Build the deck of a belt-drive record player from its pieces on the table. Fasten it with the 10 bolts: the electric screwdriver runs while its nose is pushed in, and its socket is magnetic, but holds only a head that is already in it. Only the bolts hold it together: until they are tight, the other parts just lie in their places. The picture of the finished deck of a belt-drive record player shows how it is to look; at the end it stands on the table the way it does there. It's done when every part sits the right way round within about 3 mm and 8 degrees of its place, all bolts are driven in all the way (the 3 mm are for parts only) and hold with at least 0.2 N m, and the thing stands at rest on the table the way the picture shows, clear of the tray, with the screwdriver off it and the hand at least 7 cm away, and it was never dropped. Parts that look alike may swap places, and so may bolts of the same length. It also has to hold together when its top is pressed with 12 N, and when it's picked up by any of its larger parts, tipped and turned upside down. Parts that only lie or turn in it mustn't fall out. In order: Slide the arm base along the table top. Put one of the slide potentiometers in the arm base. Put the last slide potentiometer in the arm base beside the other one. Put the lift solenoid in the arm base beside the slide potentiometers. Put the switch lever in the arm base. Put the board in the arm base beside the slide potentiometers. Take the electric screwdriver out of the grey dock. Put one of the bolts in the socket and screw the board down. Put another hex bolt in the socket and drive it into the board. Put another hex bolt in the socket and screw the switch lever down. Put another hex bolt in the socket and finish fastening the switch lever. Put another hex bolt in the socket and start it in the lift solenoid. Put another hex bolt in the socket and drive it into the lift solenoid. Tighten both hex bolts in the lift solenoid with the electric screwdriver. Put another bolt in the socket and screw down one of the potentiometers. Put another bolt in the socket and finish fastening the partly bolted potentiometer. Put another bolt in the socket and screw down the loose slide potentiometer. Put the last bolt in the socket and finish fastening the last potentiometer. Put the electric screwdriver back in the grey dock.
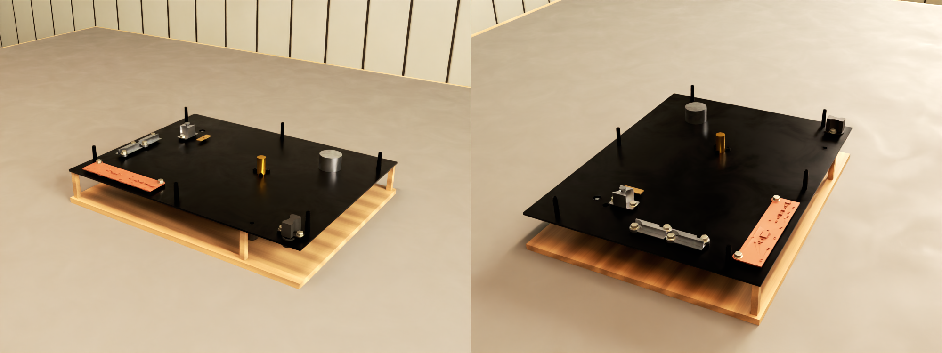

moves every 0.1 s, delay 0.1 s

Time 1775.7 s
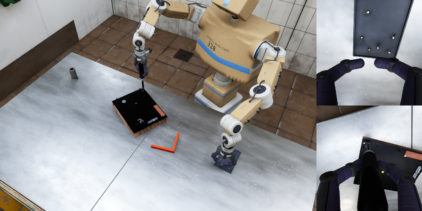C548 R478767555502600498569497428022t500481645i500520646e500687604 L583806424500600500590500456014t500516630i500484630e620718461

L502498504500509500500t500495497i500508496
L501499503500504500500t500501501i500499501
L501499503i500497502
Lt500503502
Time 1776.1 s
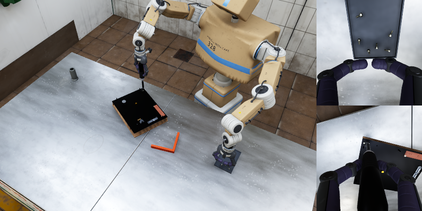C548 R478767555502600498569497428022t500481645i500520646e500687603 L583806424500600500584500446008t500513629i500488629e620718460

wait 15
Ri500460478
hold
hold
hold
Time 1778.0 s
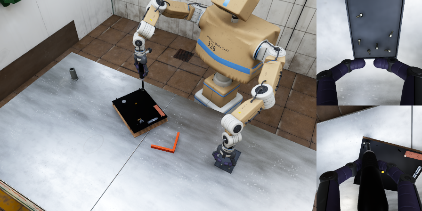C548 R478767555502600498569497428022t500481645i500520646e500687603 L583806424500600500584500446012t500515630i500486630e621718460

hold
hold
Ri500459477
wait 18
L502500503t500499500
L502505503
L501510503t500499500i500501500
L501512503t500499500
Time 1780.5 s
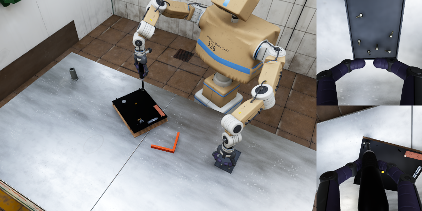C548 R478767555502600498569497428022t500481645i500520646e500687604 L584808425500600500584500446011t500514630i500486630e620720461

L501511502
L502510502
L502506503
L502502503
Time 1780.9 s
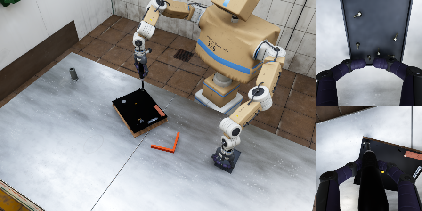C548 R478767555502600498569497428022t500481645i500520646e500687604 L584813424500600500584500446010t500514630i500487630e619723462

hold
Rt500528485
hold
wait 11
L501498502
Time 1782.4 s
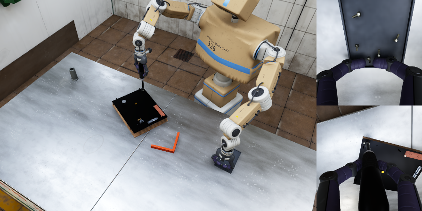C548 R478767555502600498569497428022t500481645i500520646e500687603 L584814424500600500584500446010t500514630i500487630e619723462

hold
hold
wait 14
L502499503
L502500503
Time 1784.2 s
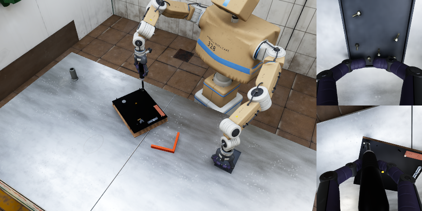C548 R478767555502600498569497428022t500481645i500520646e500687603 L583814424500600500584500446010t500514630i500487630e618723462

L501501503
L501500503
L502500503
L502498503
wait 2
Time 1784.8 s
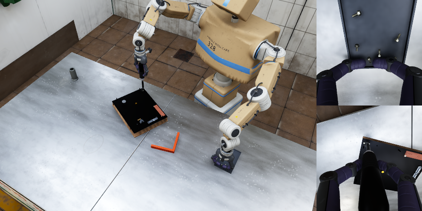C548 R478767555502600498569497428022t500481645i500520646e500687603 L583815424500600500584500446009t500513630i500487630e618724462

Rt500528486
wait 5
Li500501500
Lt500496500i500505500
hold
Lt500496500i500505500
Lt500496500i500505500
Li500505500
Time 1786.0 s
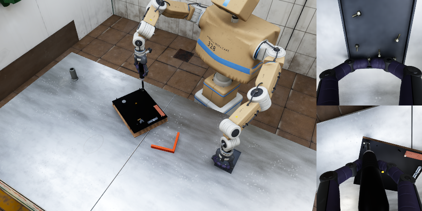C548 R478767555502600498569497428022t500481645i500520646e500687603 L583815424500600500584500446001t500509630i500491630e618724462

Lt500496500i500503500
Lt500500499i500502499
Li500503498
Lt500500498
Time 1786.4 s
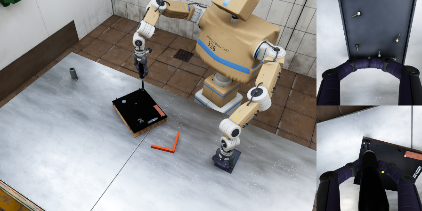C548 R478767555502600498569497428022t500481645i500520646e500687603 L583814424500600500584500446000t500508630i500494631e618724462

L502499503t500498499i500503498
Lt500497499
L502499503i500503499
hold
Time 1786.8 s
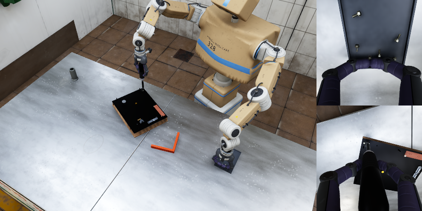C548 R478767555502600498569497428022t500481645i500520646e500687603 L583815424500600500584500446000t500508630i500494630e618724462

hold
hold
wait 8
Le491511506
hold
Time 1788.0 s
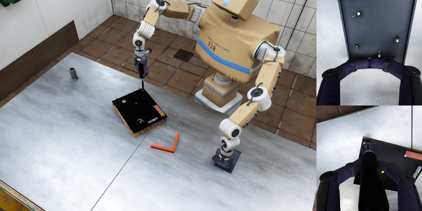C548 R478767555502600498569497428022t500481645i500520646e500687603 L583815424500600500584500446000t500508630i500494631e617725463

L503499503
hold
L502491503t500496497i500507496
L502482504t500495497i500508495
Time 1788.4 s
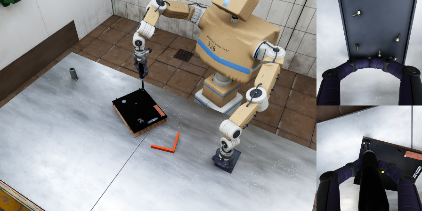C548 R478767555502600498569497428022t500481645i500520646e500687603 L583814424500600500584500446000t500508630i500494631e617725463

L502478504e506484495
L502480504
L502486503
hold
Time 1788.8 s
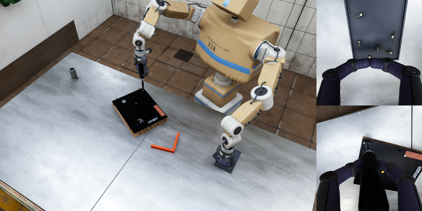C548 R478767555502600498569497428022t500481645i500520646e500687603 L583807425500600500584500446000t500508630i500494631e621719460

hold
hold
L502498503
hold
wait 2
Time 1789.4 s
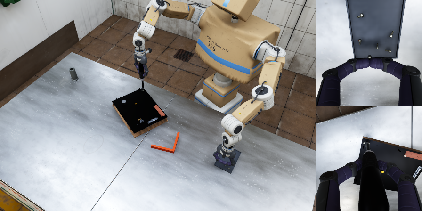C548 R478767555502600498569497428022t500481645i500520646e500687603 L583806425500600500584500446000t500508630i500495631e621719460

hold
hold
hold
hold
hold
hold
hold
hold
Ri500459476
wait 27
Li500509495
hold
hold
hold
hold
hold
hold
hold
hold
hold
hold
hold
L501498503
L499496506500493500500
L497494511500485500500e500494500
L494491517500475500500
L491488522500468500500e501490499
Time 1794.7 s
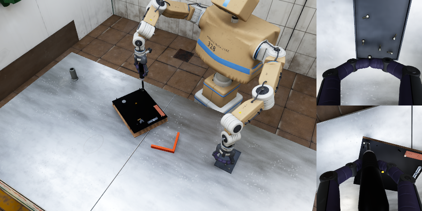C548 R478767555502600498569497428022t500481645i500520646e500687603 L582805427500600500591500459000t500508630i500495631e622717460

R502495501 L489487524502465501500e498488501
R503493501500499500500 L488489524503467501500e495489503
R504491500500498500500e505494496 L487489526504468501500
R504493502500498500500 L489492526505472501500e495495502
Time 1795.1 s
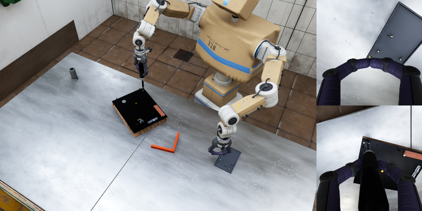C548 R479766555502600498570497428022t500481645i500520646e501686603 L577801437499600502600501507000t500508630i500495631e623713459

R506491500499497500500 L488490525507476502500
R510494499499495500500 L488494525508480502500
R511496496500493500500 L489496525509484503500
R512495495500493500500 L490496524509488504500
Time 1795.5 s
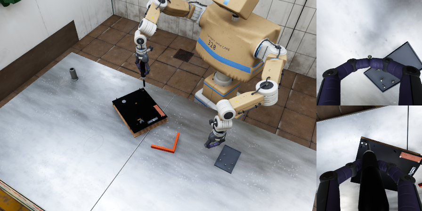C548 R481763554502600498574497433022t500481645i500520646e502683603 L572798448495599511592500540000t500508630i500495631e623712460

R514495495500492500500 L489497524510491505500e503504498
R515495495499492500500e508498494 L488498525510493506500
R516495495499492499500 L489498524510495506500
R515493494499492500500 L489497524510496507500
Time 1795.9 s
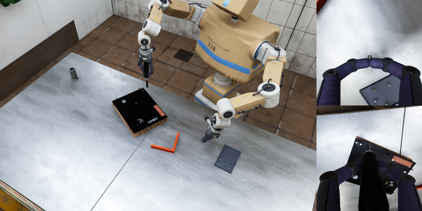C548 R486762551502600497581497442022t500481645i500520646e504681602 L566797458486596523586500552000t500508630i500495631e626714458

R515497495500492500500 L489499524510495507500
R515496494500492500500 L489498522510495507500i500508494
R515496494499491499500 L488498523511495508500
R515495495499491499500 L488498524510495508500
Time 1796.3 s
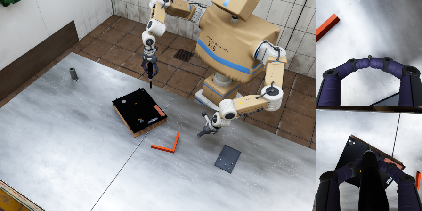C548 R492761548503600498588496452022t500481645i500520646e506680601 L561797468475590536582500557000t500508630i500495631e630720457

R515496496499492500500 L489499524509496508500
R516496496500492500500 L489499524510496508500
R516496496500492500500 L488499524510495508500
R515496495499492500500 L488498523509495508500
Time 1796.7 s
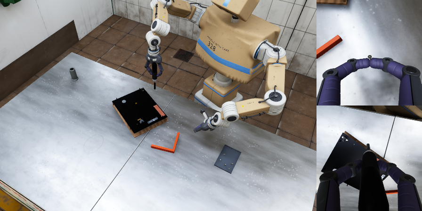C548 R498760546503600497593496463022t500481645i500520646e508679599 L556797478463581546578500563000t500508630i500495631e634726456

R515496494499491500500 L487498525509495509500
R514496493499492500500 L487499525509495509500
R515496493500492500500 L487499526509495509500
R515496495500492500500 L487499526508495509500
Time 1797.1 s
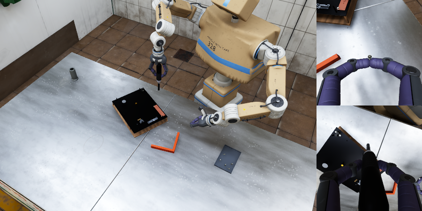C548 R504759542503600497597496475022t500481645i500520646e510678596 L550797488451569553573500568000t500508630i500495631e638734457

R515496495499492499500 L487499526508495509500
R514495495499492499500 L488498525508495510500
R514496495499491500500 L488498525508495510500
R514496494499491500500 L488499524508495510500
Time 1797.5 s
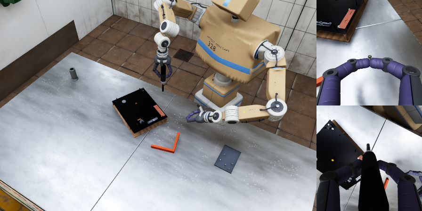C548 R510758539504600497599495487022t500481645i500520646e512677594 L544797499439555556568500573000t500508630i500495631e641743460

R514497494499492500500 L487500525508495510500
R514497495499493500500 L487500525508495510500
R515497496499493500500 L487499526507495510500
R515497496500493500500 L487499526507495510500
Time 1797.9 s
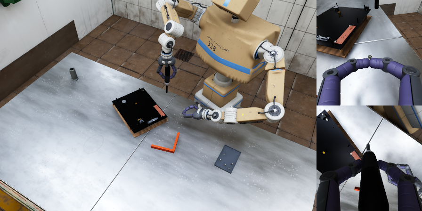C548 R516758536504600496600495499022t500481645i500520646e515676592 L538797509428539558563500578000t500507630i500495631e642753465

R513498496500494500500 L487499525507495510500
R511499496499496500500 L487499524507495511500
R511500496499497500500 L487500525507495511500e494522519
R511501497500498500500 L488501526506495510500
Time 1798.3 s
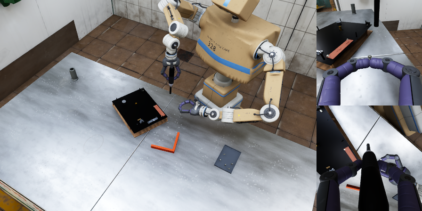C548 R521758533505600496600496507022t500481645i500520646e517676589 L533796519420522556557500582000t500507630i500495631e641763472

R511500497500498500500 L489500525505495510500t500496498i500507495
R510500497 L490499522505495509500t500498499i500505496
R508500498 L492498516504496507500
R506501498 L495499511503497505500
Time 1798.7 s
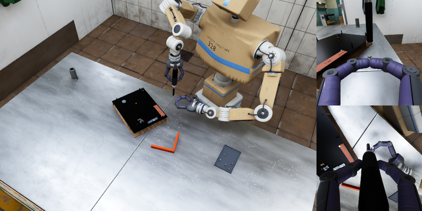C548 R525759531505600496599496509022t500481645i500520646e519677587 L528796529415507551552501586000t500507630i500495630e639771481

R506501498
R506501499
R504499500 L500498501
hold
